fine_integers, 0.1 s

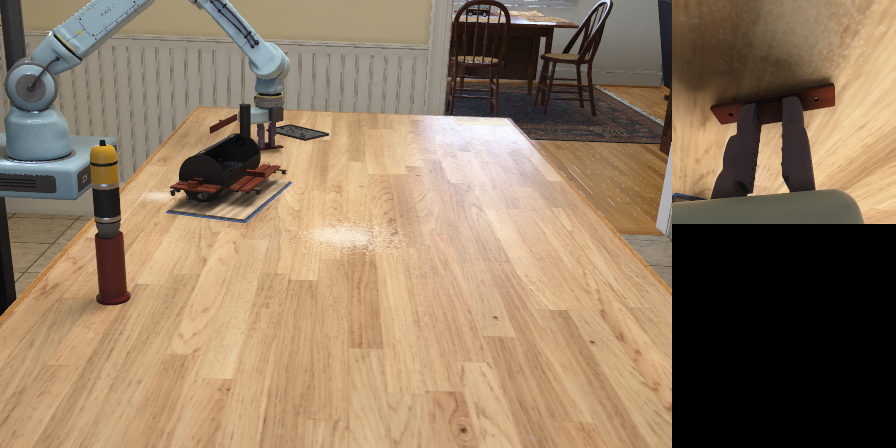R 614 71 23, 0 0 -100, 80 59 0, 17. Base. Camera 852 -1799 488, -3 94 -34, 100 5 3
61419,7065,2320,14132,28026,63,1731,0,0,0

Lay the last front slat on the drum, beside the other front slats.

61278,6744,3591,13581,28298,63,1567,-1,-4,0
